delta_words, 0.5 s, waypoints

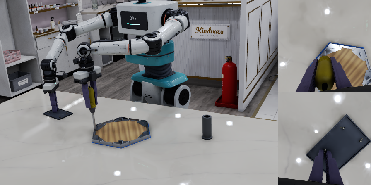R -521 706 1789, 0 100 0, -8 0 -100, 8. L -264 575 1502, 1 100 0, 63 0 77, 34. Base. Camera 721, -2 34 94, 100 7 0

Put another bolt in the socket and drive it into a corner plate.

R left 1 down 2 away 1 ccw 1 close 8 L left 1 down 4 away 1 cw 1 close 10 B500500500
